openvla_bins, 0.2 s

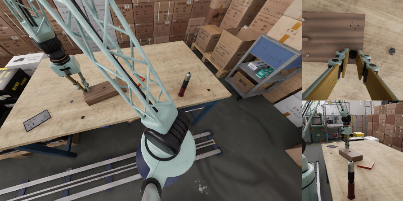R -508 -94 771, 0 56 83, -92 32 -22, 21. Base. Camera 668, 0 -57 -82

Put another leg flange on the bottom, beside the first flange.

128 128 127 128 129 129 76 128 128 128
